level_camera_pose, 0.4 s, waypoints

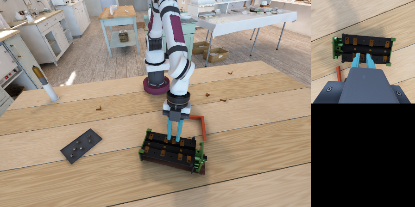R 45 422 295, -6 98 -19, -96 -1 27, 19. Camera 539, -3 66 75, 100 4 0
R511605324494598481404499527019

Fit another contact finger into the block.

R511608322500600499404500526019
